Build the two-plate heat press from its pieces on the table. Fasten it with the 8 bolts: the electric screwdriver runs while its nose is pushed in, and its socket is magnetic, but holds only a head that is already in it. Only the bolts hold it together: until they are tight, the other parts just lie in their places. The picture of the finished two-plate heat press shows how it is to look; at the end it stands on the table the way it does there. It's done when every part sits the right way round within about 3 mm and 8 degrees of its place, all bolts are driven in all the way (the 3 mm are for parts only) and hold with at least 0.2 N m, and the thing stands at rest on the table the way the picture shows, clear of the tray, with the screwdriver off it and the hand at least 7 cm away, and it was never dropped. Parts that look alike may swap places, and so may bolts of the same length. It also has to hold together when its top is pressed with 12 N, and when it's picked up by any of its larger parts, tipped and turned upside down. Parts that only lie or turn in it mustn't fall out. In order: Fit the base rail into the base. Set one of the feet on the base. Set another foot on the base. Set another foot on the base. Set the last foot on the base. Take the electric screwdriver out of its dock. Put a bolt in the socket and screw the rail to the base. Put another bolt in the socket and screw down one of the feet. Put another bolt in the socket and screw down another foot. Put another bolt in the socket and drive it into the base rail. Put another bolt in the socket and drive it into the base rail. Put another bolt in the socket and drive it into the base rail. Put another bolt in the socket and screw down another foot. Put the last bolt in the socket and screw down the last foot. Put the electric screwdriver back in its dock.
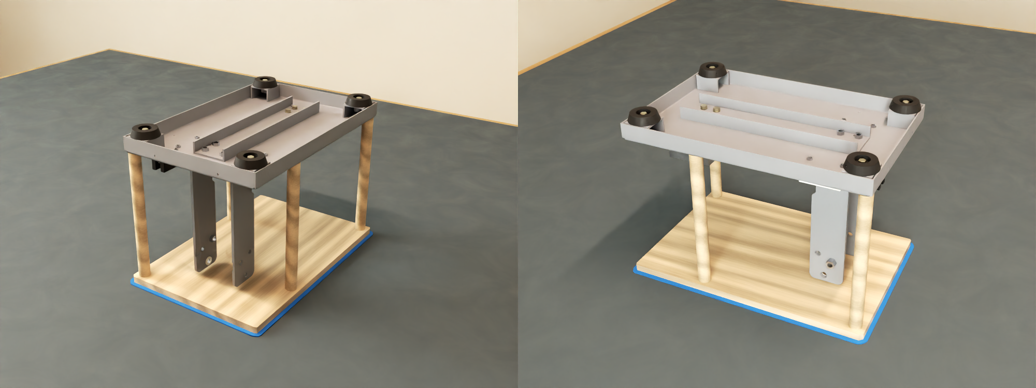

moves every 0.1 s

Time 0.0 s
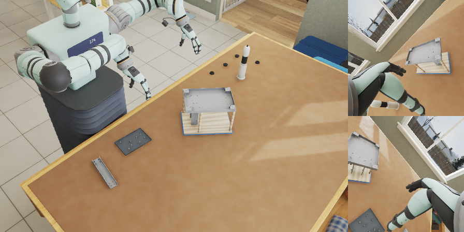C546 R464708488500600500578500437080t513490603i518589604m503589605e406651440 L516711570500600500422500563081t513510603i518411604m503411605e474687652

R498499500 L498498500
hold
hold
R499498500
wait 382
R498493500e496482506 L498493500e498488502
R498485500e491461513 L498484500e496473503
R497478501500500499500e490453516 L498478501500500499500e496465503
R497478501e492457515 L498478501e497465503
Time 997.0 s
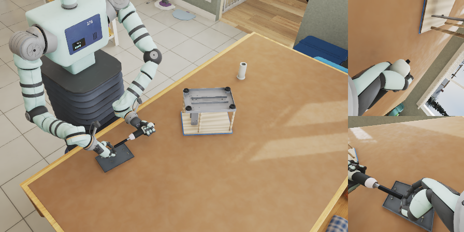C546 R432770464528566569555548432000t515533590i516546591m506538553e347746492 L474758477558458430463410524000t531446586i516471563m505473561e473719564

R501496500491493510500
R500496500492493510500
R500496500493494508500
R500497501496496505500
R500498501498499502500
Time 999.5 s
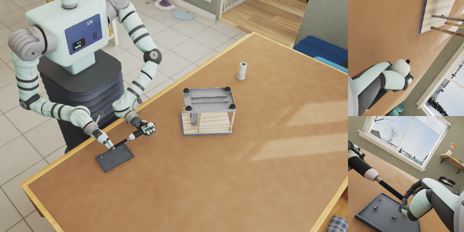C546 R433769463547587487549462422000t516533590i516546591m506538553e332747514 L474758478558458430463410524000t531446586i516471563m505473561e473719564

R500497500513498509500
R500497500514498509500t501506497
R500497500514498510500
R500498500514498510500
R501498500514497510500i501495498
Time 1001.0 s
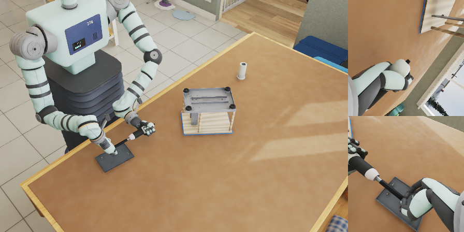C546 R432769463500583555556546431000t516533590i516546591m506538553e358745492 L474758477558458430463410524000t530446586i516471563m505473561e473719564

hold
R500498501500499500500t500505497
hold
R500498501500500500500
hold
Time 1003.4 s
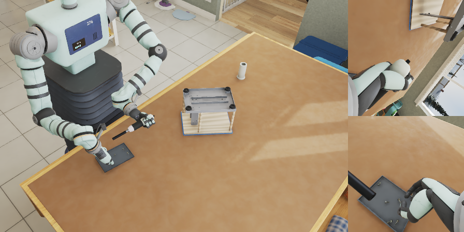C546 R429771452499582557556548432002t515528590i515551591m505536561e358743486 L474744477558458430463410524000t531446586i516471563m505473561e479713564

Lm500488485
hold
hold
hold
hold
Lm500488486
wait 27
Lm501488487
hold
hold
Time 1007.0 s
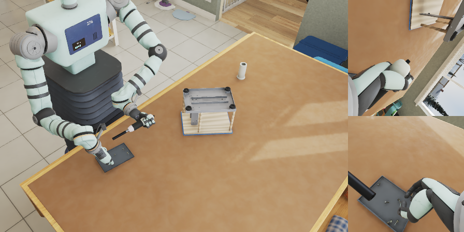C546 R429771452499582557556548432002t515528590i515551591m505536562e358743486 L474744477558458430463410524000t531446586i516471563m505473561e479713564

hold
hold
hold
Lm500488486
hold
hold
hold
hold
hold
hold
hold
hold
hold
hold
Lm499488486
hold
hold
Lm500488486
hold
hold
hold
hold
hold
Lm501488486
hold
hold
hold
hold
hold
hold
hold
Lm500488486
hold
hold
hold
hold
hold
hold
Lt497490494
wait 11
Lt498490493
hold
hold
L501497502e502496498
L504495504
L509491507
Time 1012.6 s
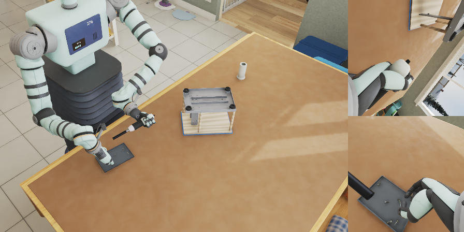C546 R429771452499582557556548432002t515528590i515551591m505536562e358743486 L475744478558458430463410524000t531446586i516471563m505473561e480712564

L515487512
R500498503 L520485516
R499498505 L523484517e520487516
R499498506 L520485516
L514489511m499488485
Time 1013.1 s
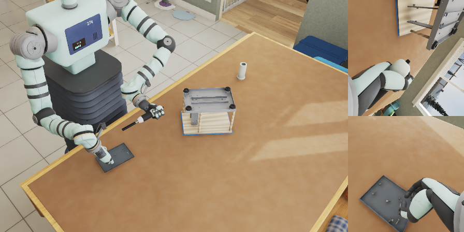C546 R429771454499582557556548432002t515528590i515551591m505536562e357743486 L485737485558458430463410524000t531446586i516471563m505473561e489706573

L508493506
hold
L500497501m500488486
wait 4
Lm501488486
hold
hold
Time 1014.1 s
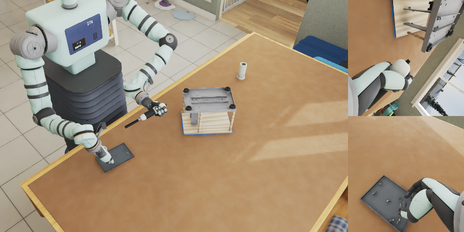C546 R429771454499582557556548432002t515528590i515551591m505536562e358743486 L488736487558458430463410524000t531446586i516471563m505473561e491706574

hold
hold
hold
hold
hold
hold
hold
hold
hold
hold
hold
hold
hold
hold
hold
hold
hold
Lm500488487
hold
hold
Li502491478
hold
hold
hold
hold
hold
hold
Li501491478
hold
hold
hold
hold
hold
hold
Lm500488486
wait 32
R498499501497502498500
R497500502494505497500
R496500503491508496500
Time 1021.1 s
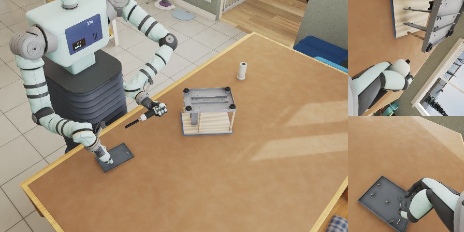C546 R428771454503585553554543428002t515528590i515551591m505536562e356744488 L488736487558458430463410524000t531446586i516471563m505473561e491706574

R496500502489510494500
R495501502488511493500 Li501491478
R495501503488511493500
R495501502489511494500
R495501502489512494500e483502515
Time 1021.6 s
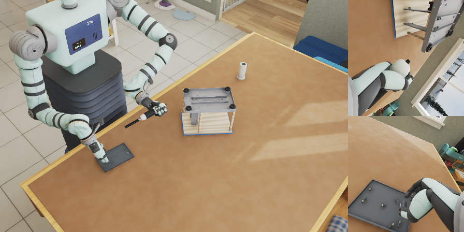C546 R427773454522592532542521411002t515528590i515551591m505536562e347748500 L488736487558458430463410524000t531446586i516471563m505473561e491706574

R496501503488512493500e479500510
R496501503488511493500
R496501502490509494500
R497501502492508495500
R498500502495505497500
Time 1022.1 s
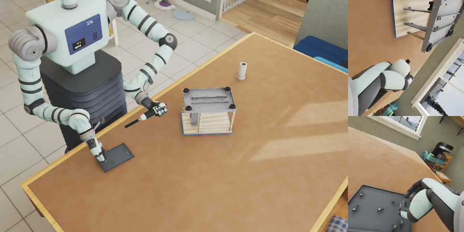C546 R425774454537593507524498403002t515528590i515551591m505536562e339748508 L488736487558458430463410524000t531446586i516471563m505473561e491706574

R499499502
hold
hold
hold
Lt497490494
hold
hold
hold
hold
hold
hold
Lm500488485
hold
hold
hold
hold
Lm500488486
hold
hold
hold
Lt498490493
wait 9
Lm501488486
hold
hold
Li502491478
hold
hold
hold
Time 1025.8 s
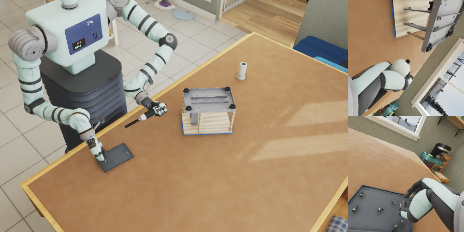C546 R425774454537593506523497403002t515528590i515551591m505536562e338748509 L488736487558458430463410524000t531446586i516471563m505473561e491706574

hold
hold
Lm500488486
Li501491478
hold
hold
hold
hold
Lm499488487
hold
hold
hold
hold
hold
Lm501488487
hold
hold
Lm500488486
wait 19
R500499501
R503504501499502500500e502500496
R506509501499504500500e503500494
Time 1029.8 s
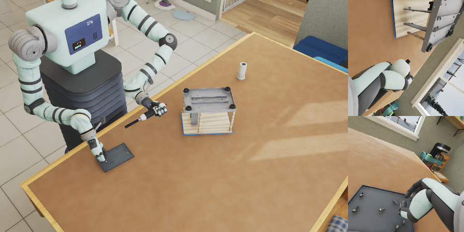C546 R426775454537593505522496402002t515528590i515551591m505536562e339748509 L488736487558458430463410524000t531446586i516471563m505473561e491706574

R507512502500505500500e505500493
R508513502500505500500e505499493
R506511502500503500500
R503509502
R501508501
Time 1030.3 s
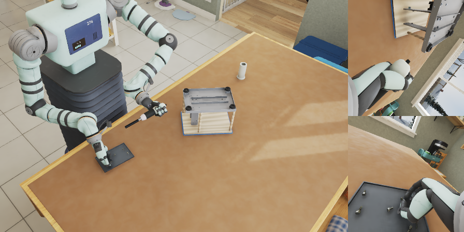C546 R429782454537593503516497401002t515528590i515551591m505536562e341748507 L488736487558458430463410524000t531446586i516471563m505473561e491705574

R500507501 L499498501
hold
Rt499499502
Rt499498502i500501501
hold
Rt498497503
hold
Rt498497504i500501502
Rt497496504i499501502
Rt499498502i500500501
Rt499502500i500497499m500500499
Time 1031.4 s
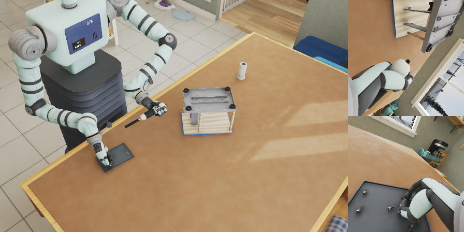C546 R429783454538593503516497401001t515530590i515550592m505536562e341748506 L487736487558458430463410524000t531446586i516471563m505473561e491706574

Rt500504499i501495498m500500497
Rt500505498i501494497
Rm500500497
Rt499503500m500500497
Ri500498500
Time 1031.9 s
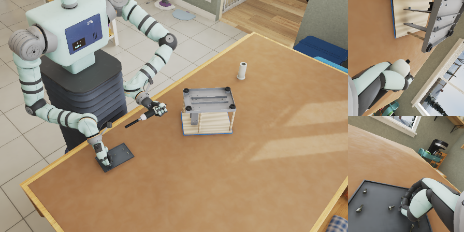C546 R430784454537593503516497401000t516533587i516545589m505536559e341748507 L488736487558458430463410524000t531446586i516471563m505473561e491706574

Rm500500497
hold
Rt499503500i500497500m500500497 Lm501488485
hold
Rm500500498
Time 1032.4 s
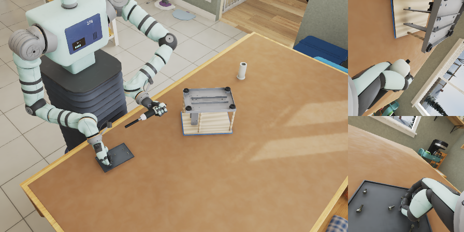C546 R430783454537593503516496401000t516534588i516545590m505536555e341748507 L488736487558458430463410524000t531446586i516471563m505473561e491706574

Rt500504499i501497499m500501498
Lm500488486
hold
hold
hold
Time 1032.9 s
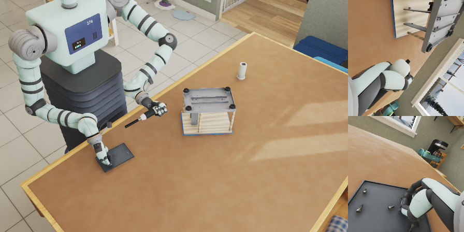C546 R429783454537593503516497401000t516534588i517545590m505537553e341748507 L487736487558458430463410524000t531446586i516471563m505473561e491706574

hold
Lm500488486
R499501499500499500500 L499500497501500501500
R499498499501496500500 L498503493502501501500
R499497499501491500500 L496511487503503502500e494503492
R499498499501486500500t500504498i500496498 L494522481505505503500
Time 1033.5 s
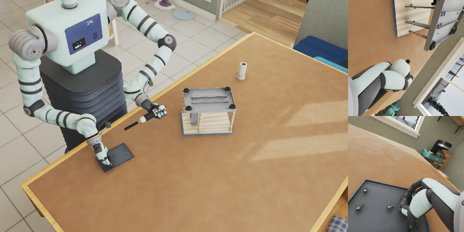C546 R429783454537593506522498403000t516534589i517545590m505537553e339747503 L487739484557460428464409522000t531446586i516471563m505473561e489706572

R499498500501483501500 L493529477507506503500
R499498500501482500500 L493531477507507504500e484511487
R500498500501482500500t500505498 L494526482506506504500
R500498500500482500500 L496518488505504503500
R499498501500484500500 L497510494503503503500
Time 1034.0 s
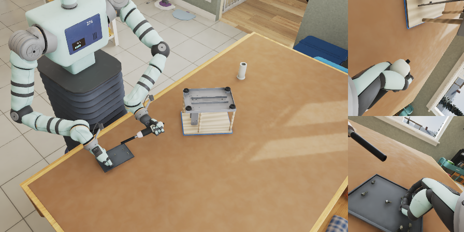C546 R429783454532593518552499415000t515534589i516545590m505537553e332741488 L484754472551470419470406516000t531446586i516471563m505473561e481712567

R499500501501489500500
R500500501501494500500t500502499i500498499
R500500501500497500500t500499500i500499500
Ri500501500
Rt500498500i500502500
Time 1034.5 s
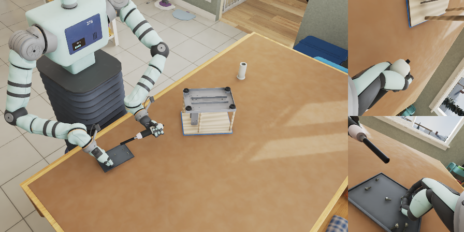C546 R429783454530593522562499421000t516534589i516545590m505537553e330738483 L483755471550471418472405516000t531446586i516471563m505473561e481713567

Rt500497500i500503500
Rt500496500i500504500 L500498501
Ri499504501 Lm499488486
Rt499496501
Ri499503501
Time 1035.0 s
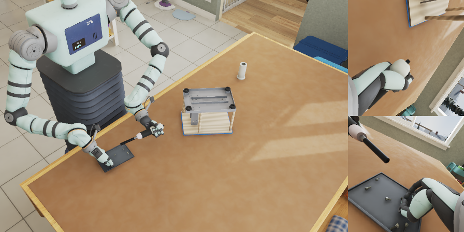C546 R429783454530593522562499421000t516530589i515549590m505537553e330738483 L484755471550471418472405516000t531446586i516471563m504473561e481712567

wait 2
R499500501t500498501
R499499501 Lm501488487
R499497502
R499495502t499499501e499498497
R499494502i500499501m500500502
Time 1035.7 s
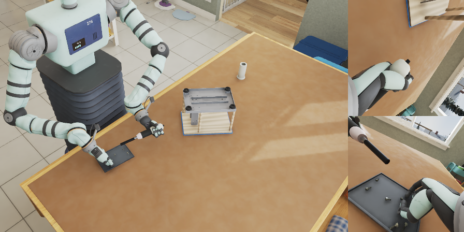C546 R429782454530593522562499421003t515528590i515551591m505537553e330738482 L484755471550472418472405516000t531446586i516471563m505473561e481713567

R500495502i500499501m500500505
Rm500500506
Rm500500505
Ri500501500m500500504
Rm500499503
Rm500499503 Lm500488486
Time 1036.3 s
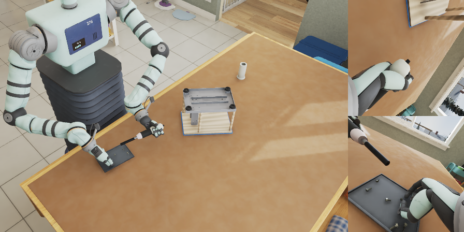C546 R429782454530593522562499421003t515528590i515551592m506537561e329738482 L484755471550472418472405516000t531446586i516471563m505473561e481712567

Rm500500502
hold
hold
Li501491478
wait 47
Lm499488486
hold
hold
Lm500488486
hold
hold
hold
hold
Lm501488486
Li502491478
hold
hold
hold
hold
hold
hold
hold
Lm500488486
hold
hold
hold
Li501491478
hold
hold
hold
hold
hold
hold
hold
hold
hold
hold
hold
hold
Lm499488486
hold
hold
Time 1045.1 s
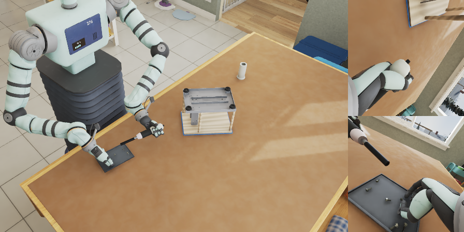C546 R429782454530593522562499421003t515528590i515551592m506537562e329738482 L484755471550472418472405516000t531446586i516471563m505473561e481712567

Lm500488486
hold
hold
hold
hold
hold
Lm501488486
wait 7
Lm500488486
hold
hold
hold
hold
hold
hold
L498500498
L495502495
L491504491e488503488
L488507488
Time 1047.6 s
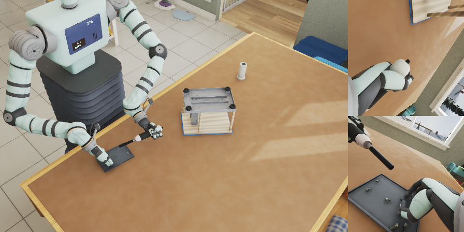C546 R429782454530593522562499421003t515528590i515551592m506537562e329738482 L481757469550471418472405516000t531446586i516471563m505473561e478714564

L489506489
L492504492
L496501496
hold
R500498501
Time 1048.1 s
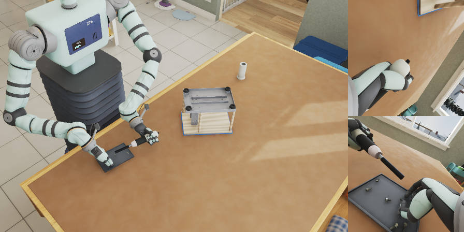C546 R429782454530593522562499421003t515528590i515551592m506537562e329738482 L478760464550471418472405516000t531446586i516471563m505473561e473716560

hold
hold
hold
hold
hold
Lm499488486
hold
hold
Lm500488486
hold
hold
hold
hold
hold
Lm501488486
hold
hold
hold
hold
hold
hold
hold
Lm500488486
hold
hold
hold
hold
hold
hold
hold
hold
hold
hold
hold
hold
hold
hold
hold
hold
hold
hold
hold
hold
hold
hold
Lm499488486
hold
hold
Lm500488486
hold
hold
hold
hold
hold
Lm501488486
hold
hold
hold
hold
hold
hold
hold
hold
Lm500488486
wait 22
Lm499488486
hold
hold
Lm500488486
hold
hold
hold
hold
Lm501488486
hold
hold
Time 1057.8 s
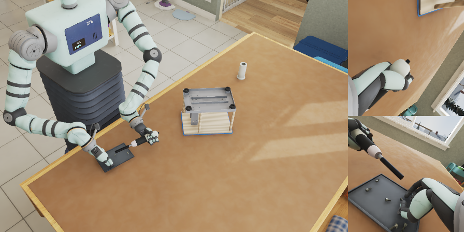C546 R429782454530593522562499421003t515528590i515551592m506537562e329738482 L478760464550472418472405516000t531446586i516471563m505473561e473716560

hold
hold
hold
hold
hold
Lm500488486
hold
Lt497490494
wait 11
Lt498490493
hold
hold
hold
hold
R500500502
R500503502
R500504502
R500503502500500499500
Rt500500501
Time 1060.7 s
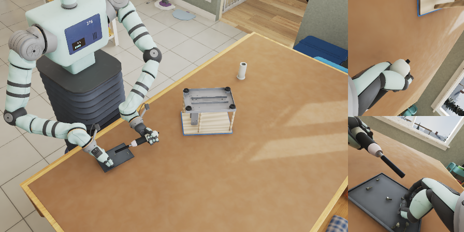C546 R429783454530593522562499421003t515528590i515551591m506537562e330738483 L478760464550471418472405516000t531446586i516471563m505473561e473716560

hold
Rt500499502
hold
Rt500498502
hold
Rt499498502 Lm499488486
Ri499500501
hold
Rt499497503 Lm500488486
Rt500499501i500499500
Rt500502500i500497499m500500499
Rt500505498i501495497m500500497
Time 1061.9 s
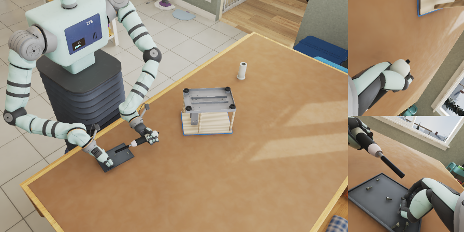C546 R429783455531593523562499421001t515529589i515549591m506537562e330738482 L478760464550471418472405516000t531446586i516471563m504473561e473716560

Ri501495498
Rt500505498i501496498m500500497 Lm501488486
R500501501t500503500m500500497
Ri500498500
Rm500500497
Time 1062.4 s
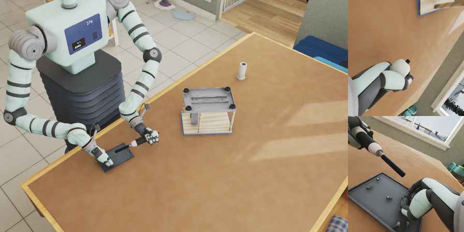C546 R429783455531593522562499421000t516534588i516546589m506537557e330738483 L478760464550472418472405516000t531446586i516471563m505473561e473716560

Rt500502500
Rt500503500i501497500m500500497
hold
Rm500500498
R500500502t500504499i500496499m500501498
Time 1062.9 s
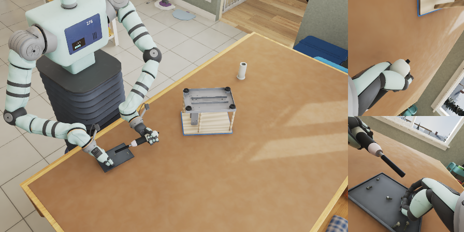C546 R429783455531593522562499421000t516534589i517545590m506537554e329738483 L478760464550471418472405516000t531446586i516471563m505473561e473716560

R500497502
R500493502501500500500i500496498 Lm500488486
R501489501506502500500t500505498i500495498
R501487500510504500500i501495498
R501487500514505499500
